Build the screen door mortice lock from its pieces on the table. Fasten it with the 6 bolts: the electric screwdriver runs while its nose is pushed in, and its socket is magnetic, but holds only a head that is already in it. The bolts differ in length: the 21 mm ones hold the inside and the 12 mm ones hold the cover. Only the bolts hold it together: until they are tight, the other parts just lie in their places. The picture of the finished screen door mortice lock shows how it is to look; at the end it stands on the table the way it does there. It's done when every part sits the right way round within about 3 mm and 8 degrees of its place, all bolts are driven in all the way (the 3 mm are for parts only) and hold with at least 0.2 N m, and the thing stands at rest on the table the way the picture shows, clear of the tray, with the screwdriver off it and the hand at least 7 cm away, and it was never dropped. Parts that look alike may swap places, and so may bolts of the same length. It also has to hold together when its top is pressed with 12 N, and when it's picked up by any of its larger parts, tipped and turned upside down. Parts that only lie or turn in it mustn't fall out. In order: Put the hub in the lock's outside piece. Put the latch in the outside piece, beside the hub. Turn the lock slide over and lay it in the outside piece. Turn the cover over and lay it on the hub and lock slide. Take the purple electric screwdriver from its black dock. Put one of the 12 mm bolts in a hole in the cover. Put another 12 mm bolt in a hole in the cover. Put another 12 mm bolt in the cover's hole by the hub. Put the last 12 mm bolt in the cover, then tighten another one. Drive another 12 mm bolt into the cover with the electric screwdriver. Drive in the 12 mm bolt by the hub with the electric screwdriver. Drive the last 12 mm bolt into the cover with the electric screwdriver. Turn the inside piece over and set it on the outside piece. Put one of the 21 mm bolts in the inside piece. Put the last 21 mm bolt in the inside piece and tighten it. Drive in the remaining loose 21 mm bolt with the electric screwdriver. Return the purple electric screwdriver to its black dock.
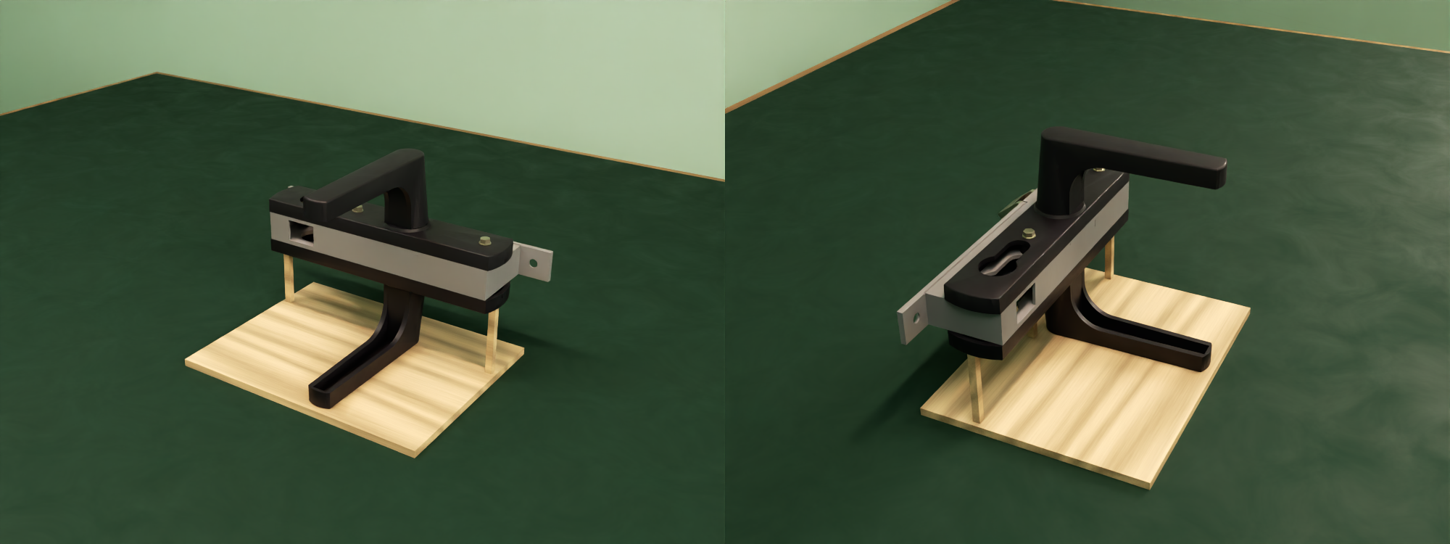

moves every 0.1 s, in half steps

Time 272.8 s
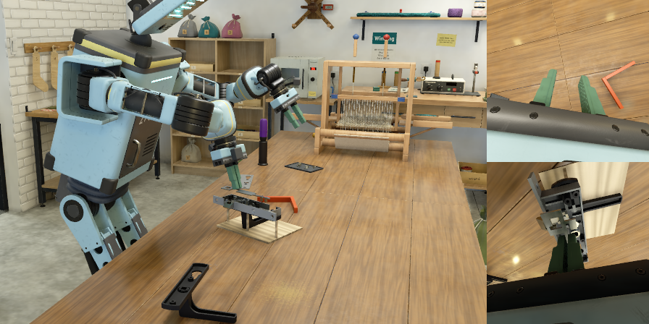C514 R498630667526594478566500575003e469562605 L555596762555582486440528425036e480578826

L501500502
hold
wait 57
R500502500
R500506500497500499500
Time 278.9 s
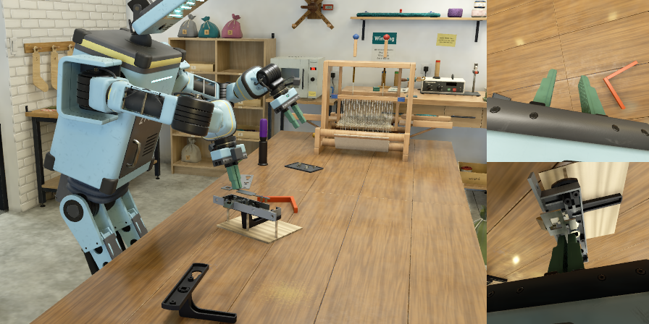C514 R498630667526594478566500575003e469562605 L555596762556582487440529425036e480578826

R500510500495500496500
R503516501493500492500
R503522501493498492500
R502524499493498492500
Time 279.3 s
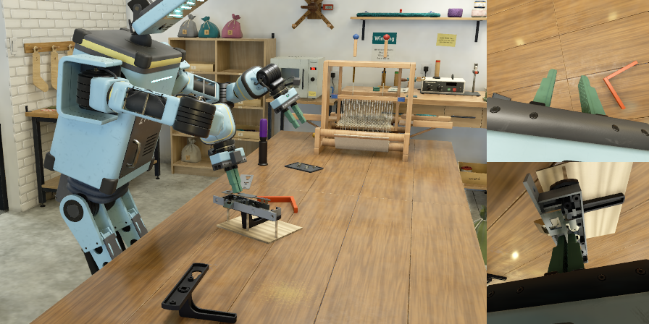C514 R498634667530592474565500576003e470564608 L555596762556582487440529425036e480578826

R500520500493500492500
R500512500
R500508500498500497500
R499504498
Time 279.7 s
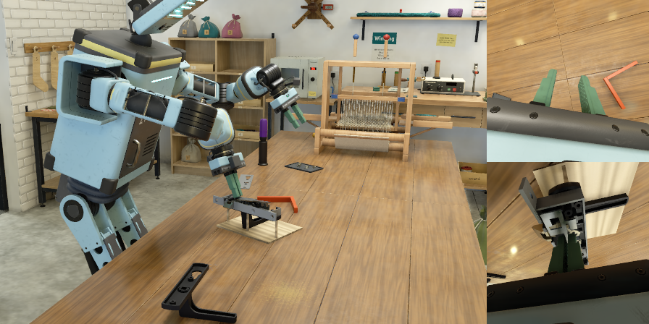C514 R498637667533590471565500576003e471566609 L555596762556582487440529425036e480578826

R496502498500500500500
R496502498501500502500
R497502499502500503500
R499504498503500505500
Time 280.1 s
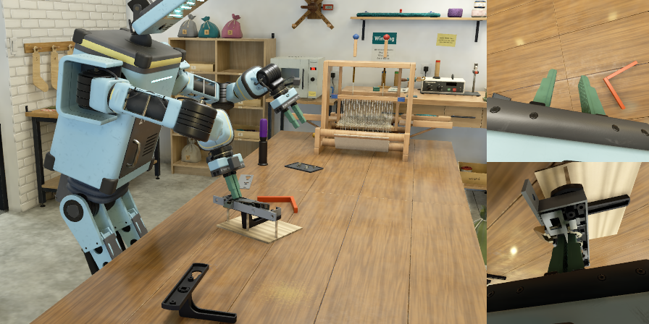C514 R498637667532590472565500576003e470566609 L555596762556582487440529425036e480578826

R499504498506500506500
R499504498506500506500
R500504500
R500502500501500502500
